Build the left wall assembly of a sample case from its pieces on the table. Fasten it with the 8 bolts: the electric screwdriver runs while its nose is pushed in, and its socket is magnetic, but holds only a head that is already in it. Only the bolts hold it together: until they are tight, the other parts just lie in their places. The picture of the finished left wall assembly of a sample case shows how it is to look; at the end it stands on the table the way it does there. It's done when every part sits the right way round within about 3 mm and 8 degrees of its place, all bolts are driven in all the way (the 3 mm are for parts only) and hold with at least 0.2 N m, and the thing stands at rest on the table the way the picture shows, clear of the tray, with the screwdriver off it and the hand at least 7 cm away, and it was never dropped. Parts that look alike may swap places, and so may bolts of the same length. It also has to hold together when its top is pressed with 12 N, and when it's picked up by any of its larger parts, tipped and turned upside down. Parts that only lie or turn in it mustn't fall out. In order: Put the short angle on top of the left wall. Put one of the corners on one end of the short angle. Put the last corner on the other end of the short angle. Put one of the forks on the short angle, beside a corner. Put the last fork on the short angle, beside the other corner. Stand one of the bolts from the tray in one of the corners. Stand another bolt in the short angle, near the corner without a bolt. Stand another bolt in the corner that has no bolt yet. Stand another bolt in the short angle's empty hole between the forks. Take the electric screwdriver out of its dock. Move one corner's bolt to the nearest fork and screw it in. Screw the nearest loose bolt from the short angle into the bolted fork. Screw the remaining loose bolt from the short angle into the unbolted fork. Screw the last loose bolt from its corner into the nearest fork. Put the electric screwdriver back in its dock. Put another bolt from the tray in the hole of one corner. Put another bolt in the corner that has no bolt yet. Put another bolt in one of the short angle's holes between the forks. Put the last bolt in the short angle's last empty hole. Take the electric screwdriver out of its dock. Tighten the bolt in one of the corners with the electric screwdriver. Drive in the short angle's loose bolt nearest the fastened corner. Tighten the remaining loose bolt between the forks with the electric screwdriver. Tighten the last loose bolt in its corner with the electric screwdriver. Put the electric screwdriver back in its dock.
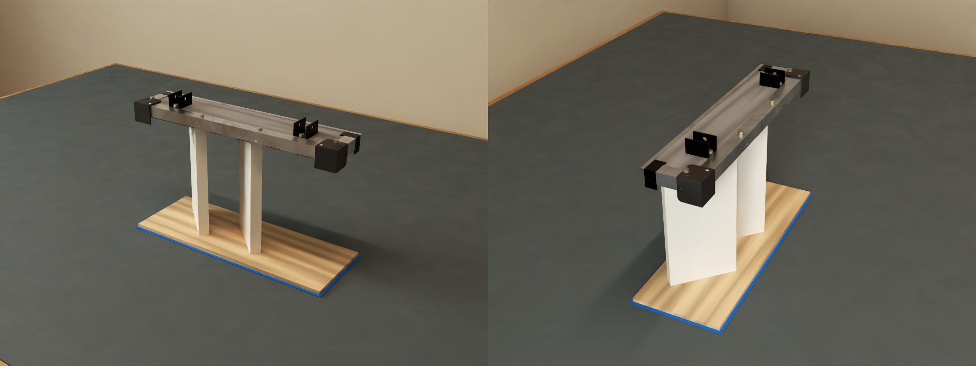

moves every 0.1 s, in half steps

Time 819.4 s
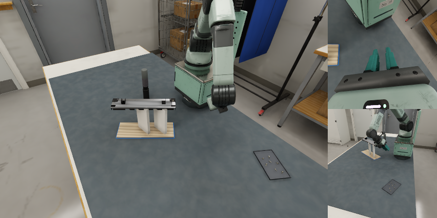C540 R565630409519574564593465514022e547524424

R531528466483442502500
R533528465484442501500
R536528462484442501500
R539528462483442499500
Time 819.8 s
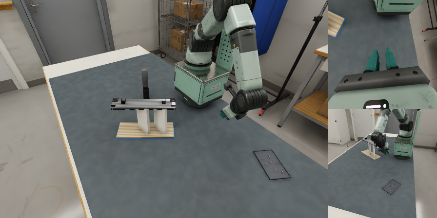C540 R572636401493581558579469553022e557528421

R542532463483442499500
R546536458485442498500e561524493
R548538457486442499500
R549538456486442499500
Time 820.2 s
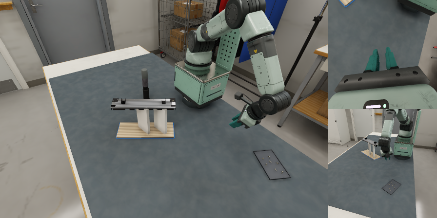C540 R581643393473587541549476584022e569533419

R551538454485442498500
R552538453485442498500
R555540453485442498500
R557544456485442498500
